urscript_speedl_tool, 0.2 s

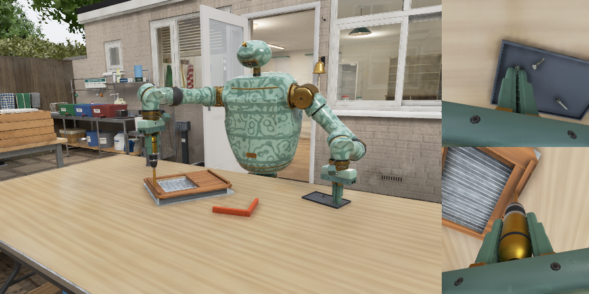R -266 231 1155, -1 100 0, -42 -1 -91, 30. L 411 407 1047, 0 100 0, -66 0 75, 2. Base. Camera 1182, 0 19 98, 100 2 0

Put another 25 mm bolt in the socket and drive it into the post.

speedl(in_tool([0.000, 0.000, 0.000, 0.00, 0.00, 0.00]), a=5) # right
rq_move(214) # right
speedl(in_tool([0.000, 0.000, 0.000, 0.00, 0.00, 0.00]), a=5) # left
rq_move(255) # left
set_base([0.000, 0.000, 0.00])
